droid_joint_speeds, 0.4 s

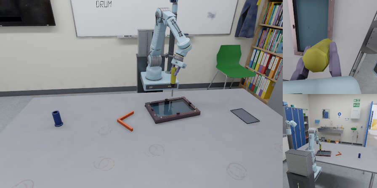R joints -8 14 10 113 -55 65 -92, 497 37 993, 19 -42 -88, -91 -42 0, 34. Torso joints 431. Base. Camera 1552 -289 1414, -87 10 -48, 11 99 0

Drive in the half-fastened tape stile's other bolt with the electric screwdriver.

[-0.26, -0.02, 0.17, 0.04, -0.10, 0.00, 0.06, 0.66, 0.000, 0.000, 0.000, 0.000]
